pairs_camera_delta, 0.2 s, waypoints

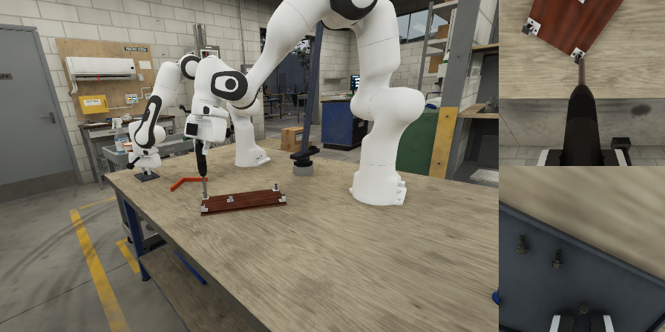R -568 36 1307, 7 95 29, -92 -5 39, 12. L -159 -53 776, -14 98 13, 66 19 -73, 28. Camera 1168, -7 -95 -30

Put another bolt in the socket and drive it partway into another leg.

R: position x=+0 y=+1 z=-1 rotation rx=+0.0 ry=-0.5 rz=-0.2 | L: position x=+0 y=+0 z=-1 rotation rx=+0.0 ry=-0.5 rz=-0.1 grip=-28
